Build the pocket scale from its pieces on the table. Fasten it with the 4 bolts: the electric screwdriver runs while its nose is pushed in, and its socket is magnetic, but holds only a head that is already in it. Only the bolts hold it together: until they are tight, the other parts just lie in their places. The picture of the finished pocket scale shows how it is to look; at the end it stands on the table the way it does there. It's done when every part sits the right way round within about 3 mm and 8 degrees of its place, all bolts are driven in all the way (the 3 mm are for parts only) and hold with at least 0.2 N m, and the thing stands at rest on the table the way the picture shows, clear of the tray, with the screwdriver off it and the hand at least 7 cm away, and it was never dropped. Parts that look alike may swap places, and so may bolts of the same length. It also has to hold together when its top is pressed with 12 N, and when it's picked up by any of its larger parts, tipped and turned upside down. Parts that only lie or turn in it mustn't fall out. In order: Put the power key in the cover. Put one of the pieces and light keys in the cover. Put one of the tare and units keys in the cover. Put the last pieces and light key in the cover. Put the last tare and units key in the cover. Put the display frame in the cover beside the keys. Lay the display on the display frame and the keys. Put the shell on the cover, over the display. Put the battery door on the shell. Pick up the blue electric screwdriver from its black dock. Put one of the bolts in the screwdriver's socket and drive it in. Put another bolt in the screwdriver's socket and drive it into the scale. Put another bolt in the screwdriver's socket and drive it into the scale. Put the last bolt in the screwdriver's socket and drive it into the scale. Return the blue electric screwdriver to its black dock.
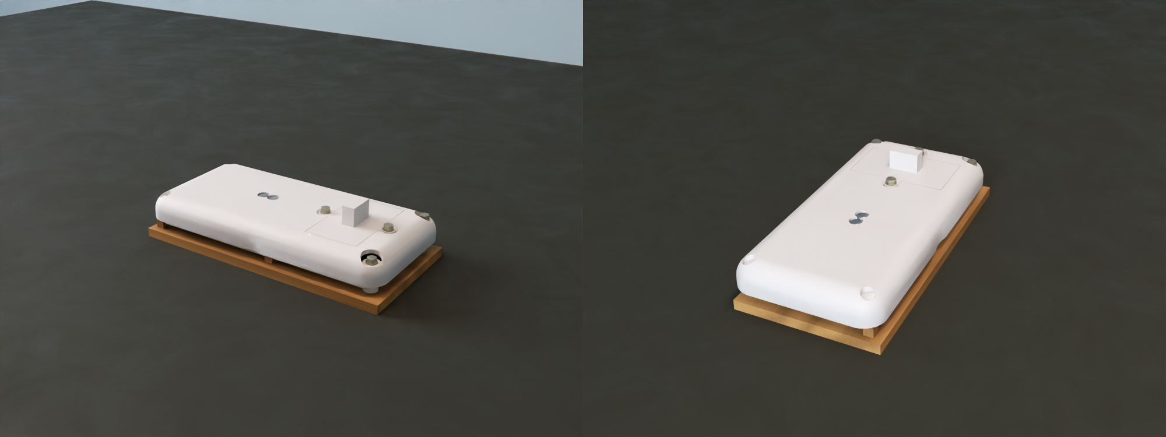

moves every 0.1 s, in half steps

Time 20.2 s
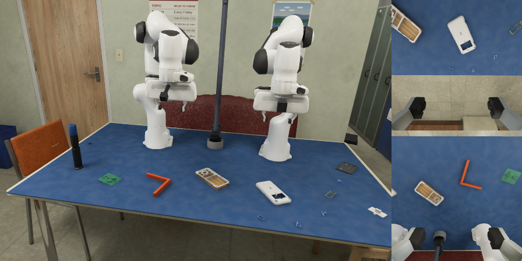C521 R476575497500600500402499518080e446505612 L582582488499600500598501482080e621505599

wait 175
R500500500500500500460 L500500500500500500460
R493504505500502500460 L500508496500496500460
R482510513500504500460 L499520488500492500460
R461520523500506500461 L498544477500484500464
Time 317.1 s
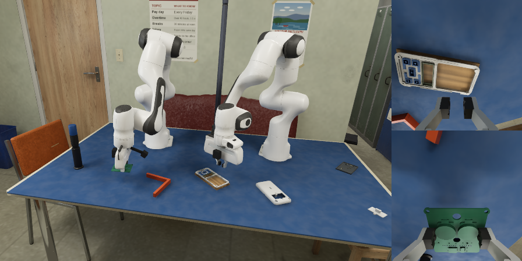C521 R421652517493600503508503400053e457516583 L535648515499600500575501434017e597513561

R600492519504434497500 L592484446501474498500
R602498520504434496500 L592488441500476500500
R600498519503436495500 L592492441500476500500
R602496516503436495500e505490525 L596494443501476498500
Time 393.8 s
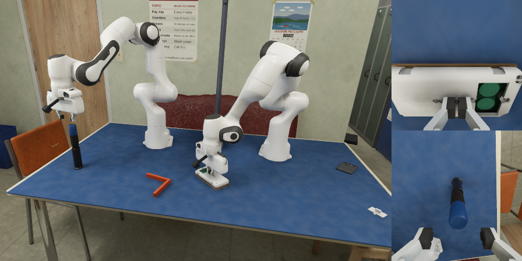C521 R349603540500600501409499542061e428506617 L521662522500600500441501581003e596526539

hold
L505502498
hold
L506502501
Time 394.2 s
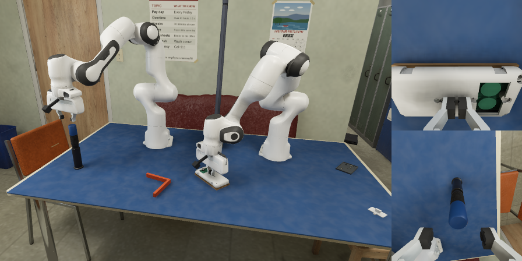C521 R349603540500600501409499542061e428506617 L522662522500600500441500581003e596526539

L505502503
L503502504
L498500504
L496500504
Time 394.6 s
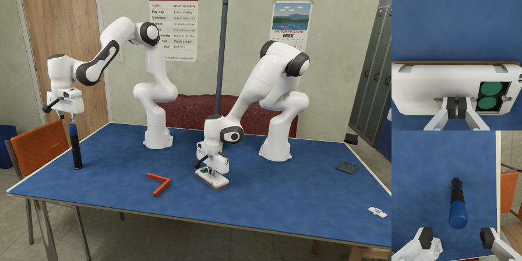C521 R349603540500600501409499542061e428506617 L522662522500600499441501581003e596526539

L495500502
L494500499
hold
L501500498
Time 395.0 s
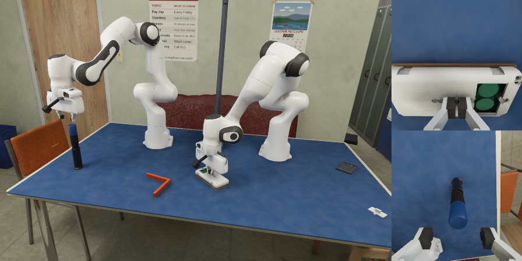C521 R349603540500600501409499542061e428506617 L521662522500600499441501581003e596526539

L504500497
L504500497
hold
hold
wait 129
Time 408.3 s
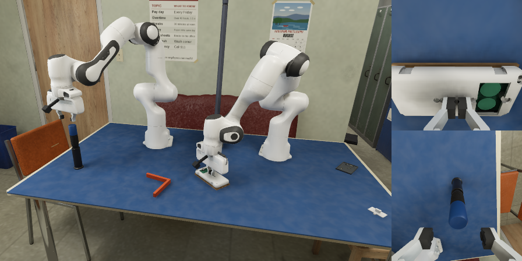C521 R349603540500600501409499542061e428506617 L522662522500600499441501581003e596526539

L500492500
L501480498
L516462495500494500500
L541450485500486500500
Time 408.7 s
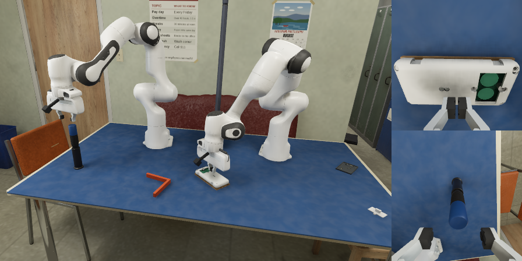C521 R349603540500600501409499542061e428506617 L524657521500600499439501579003e598523542

L567452478500480500500
L587468474500476500500
L599484474501474498540
L602494471501474498540
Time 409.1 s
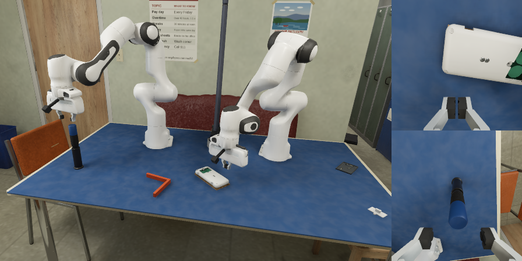C521 R349603540500600501409499542061e428506617 L542651516500600499426501568009e607514552

L603498469501476498540
L602502471500476500534
L602502471500474500500
L602500471501474498500
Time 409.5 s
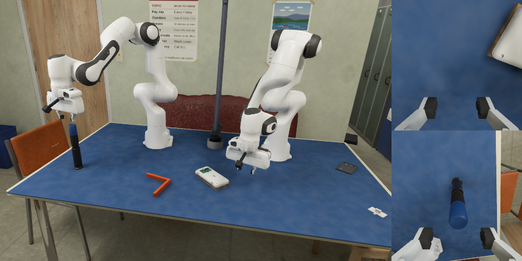C521 R349603540500600501409499542061e428506617 L563651509500600499415500553050e613511558

L603496469501476498500
L603498469500476500500
L601498468500474500500
L599498469501474498500
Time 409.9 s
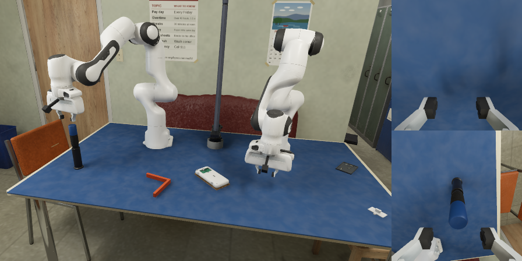C521 R349603540500600501409499542061e428506617 L585651502499600500407499537050e617509562

L601496468499476497500
L604498467499476497500
L604498467500474500500
L601500468500474500500
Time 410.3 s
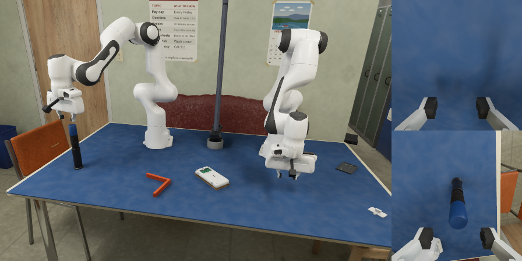C521 R349603540500600501409499542061e428506617 L606650495499600500402499519050e622509562

L599500467499476497500
L600500470499476497500
L600500470500476500500
L601496468500474500500
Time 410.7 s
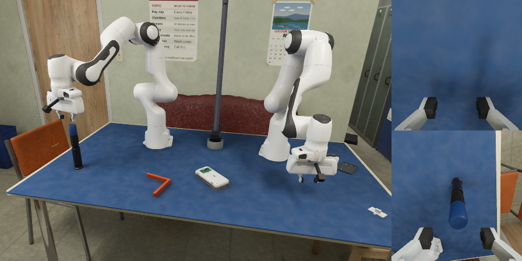C521 R349603540500600501409499542061e428506617 L627650488500600500400500502050e629510560

L600496470500474500500
L604498472500476500500
L604502472501476498500
L602504471499474497500
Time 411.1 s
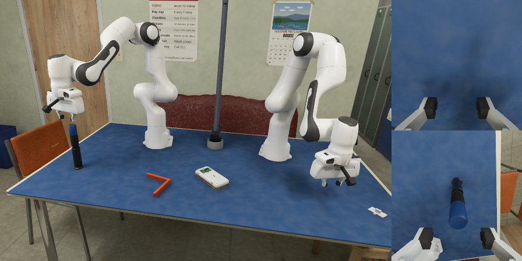C521 R349603540500600501409499542061e428506617 L649650481500600500401500484050e637513557

L600502470498474499500
L600500470500476500500
L600502470500476500500
L598508471498476499500
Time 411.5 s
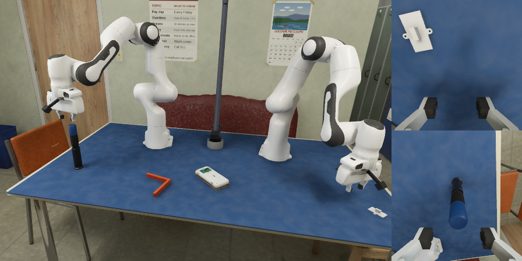C521 R349603540500600501409499542061e428506617 L670651475500600500406500466050e646517554

L589516475498478499500
L571524480501482498500
L550526485501486498500
L530520490498490499500
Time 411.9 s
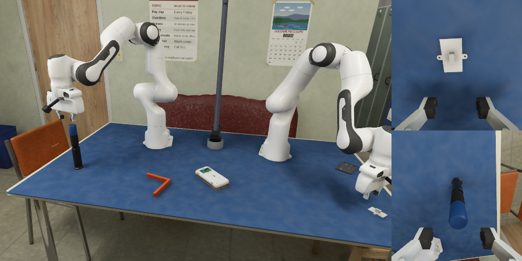C521 R349603540500600501409499542061e428506617 L684656471500600501411500454050e654523549

L514512494
hold
L500502500
hold
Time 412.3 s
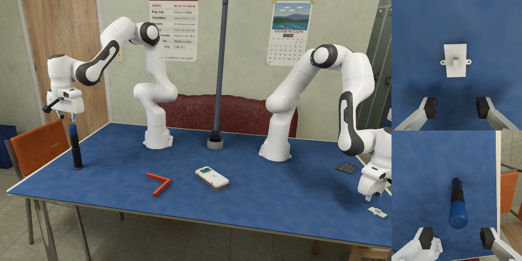C521 R349603540500600501409499542061e428506617 L685657471500600500412500453050e655525548

hold
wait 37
L501502498500500500495
L505510491
L508522484501498498500
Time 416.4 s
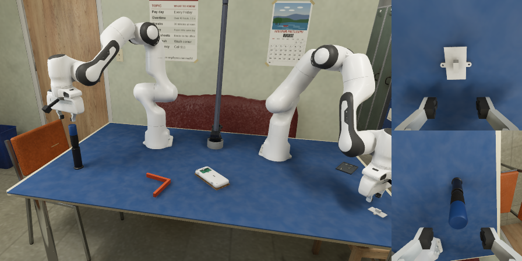C521 R349603540500600501409499542061e428506617 L686658469500600500412500453050e655525547

L514534476
L517538471499498497500e509534464
L514534476499498497500
L508524484499498497495
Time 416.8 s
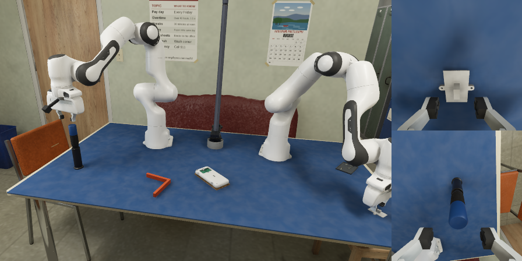C521 R349603540500600501409499542061e428506617 L689665464501600500412501452040e658532541

L505518494
L499514497498500499495
L498510499
L501504498500500500495
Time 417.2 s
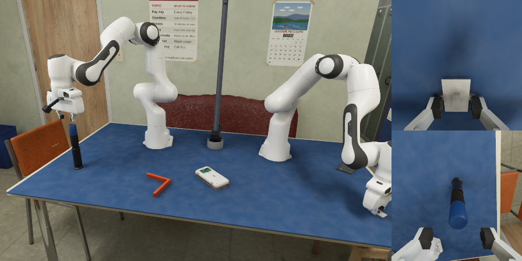C521 R349603540500600501409499542061e428506617 L689668464502600500413502451030e658534539

hold
L500500500500500500495
hold
L500500500498500499495
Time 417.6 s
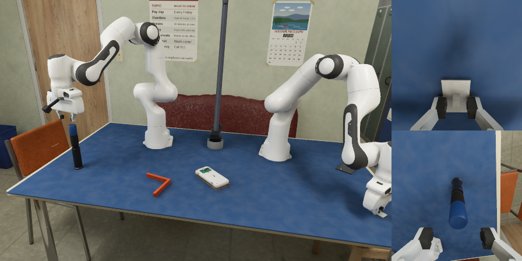C521 R349603540500600501409499542061e428506617 L689668464502600500413502451020e658534539

hold
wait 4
L500500500500500500503
hold
hold
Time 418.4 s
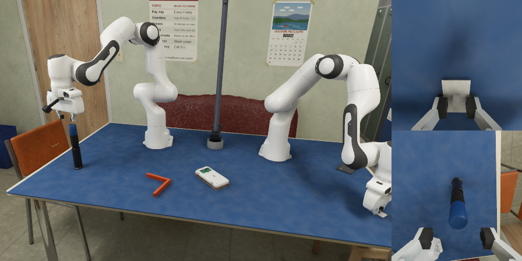C521 R349603540500600501409499542061e428506617 L689668463502600499413501451023e658534539

L500500500500500500495
hold
hold
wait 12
L500500500500500500497
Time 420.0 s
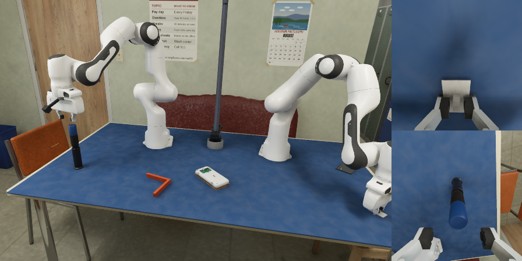C521 R349603540500600501409499542061e428506617 L689668463502600499413501451018e658534539

hold
hold
L500500500500500500497
hold
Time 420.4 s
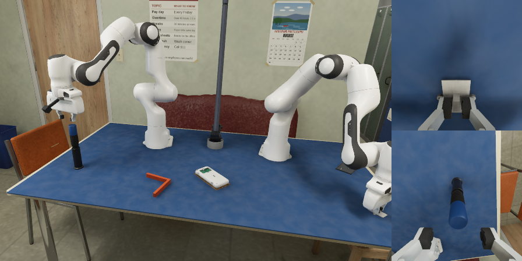C521 R349603540500600501409499542061e428506617 L689668463502600499413501451012e658534539

L500500500500500500497
hold
L500500500502500501497
hold
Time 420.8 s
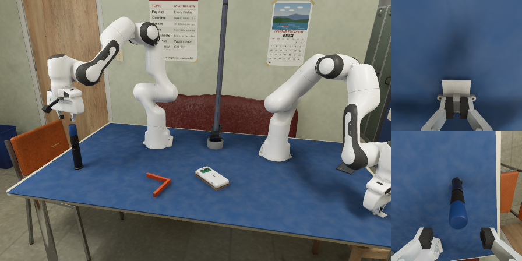C521 R349603540500600501409499542061e428506617 L689668463502600500413502451007e658534539

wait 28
L500496500
L500482500
L493464501498498499500
L475444510498490499500
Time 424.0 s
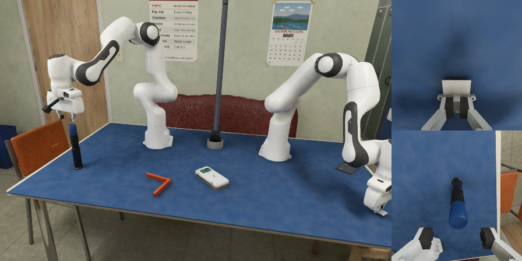C521 R349603540500600501409499542061e428506617 L689664464502600499413501451007e657532540

L451434522500482500500
L429440529500474500500
L412460536502470501500
L401480540502472501500
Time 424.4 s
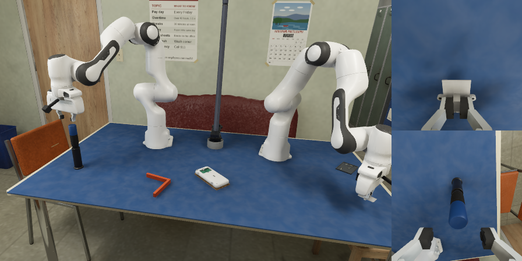C521 R349603540500600501409499542061e428506617 L675653469502600499423501437007e647521548

L398488538502472501500
L397496535502474501500
L396498533502474501500
L395500534499474502500
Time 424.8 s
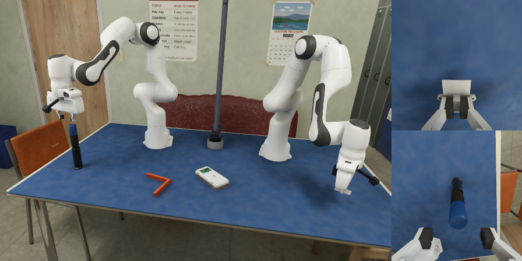C521 R349603540500600501409499542061e428506617 L654651477502600500437501422007e637515553

L394498536499474502500
L396502537502474501500
L397504535502474501500
L397504535500474500500
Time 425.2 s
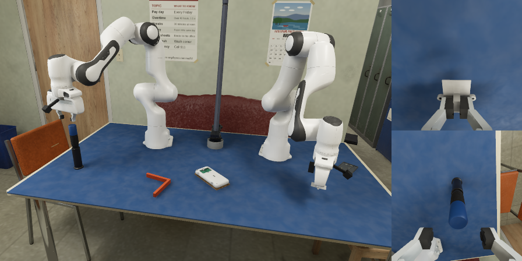C521 R349603540500600501409499542061e428506617 L632651485502600500454500411007e628512557

L397502540499474502500
L399500541499474502500
L401500540502474501500
L400502539502474501500
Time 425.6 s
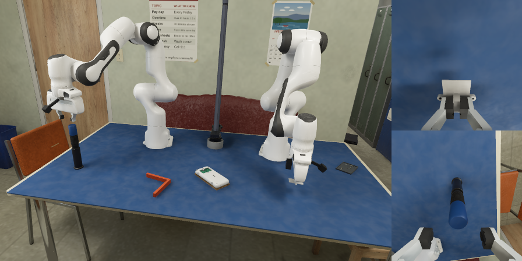C521 R349603540500600501409499542061e428506617 L611651494501600499473500404007e620509561

L398504538501474503500
L398502538499474502500
L401500537500474500500
L401500537500474500500
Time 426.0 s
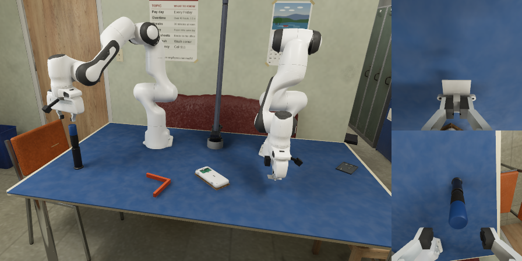C521 R349603540500600501409499542061e428506617 L589651502501600499493499400007e614509563

L401502537501474503500
L400502539501474503500
L402500538501474503500
L401502537499476502500
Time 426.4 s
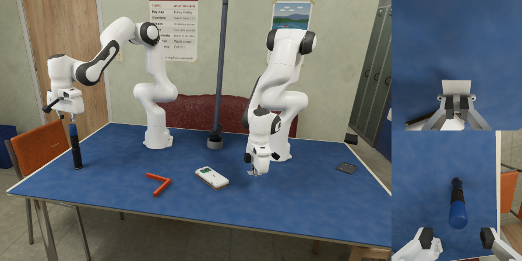C521 R349603540500600501409499542061e428506617 L569651511501600500514500401007e609509564

L399504536499474502500
L395502534502474501500
L395500534502474501500
L395500534501474503500
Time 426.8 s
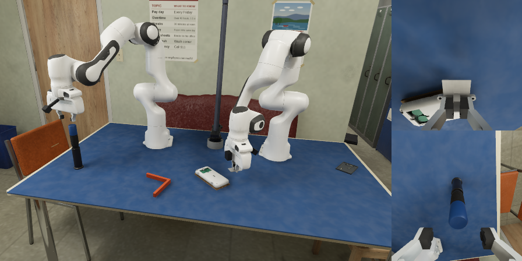C521 R349603540500600501409499542061e428506617 L547652518501600500533500406007e602511562

L396502537499474502500
L399504536499474502500
L403506536499476502500
L417510532501478503500
